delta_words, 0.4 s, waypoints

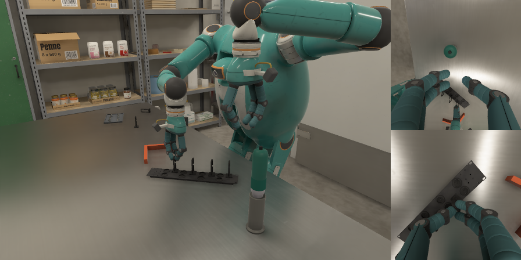R -75 432 877, -4 100 -4, -60 1 80, 0, tips 0 -8 144, 12 7 146, -12 4 145. L 106 218 619, 0 100 0, -86 0 -52, 22, tips 0 20 145, 12 -19 147, -12 -18 146. Base. Camera 1259, -1 36 93, 100 2 0

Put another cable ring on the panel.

R down 3 open 1t500501500i500498499m500501500 L right 0 open 1t500499500i500500500m500500500
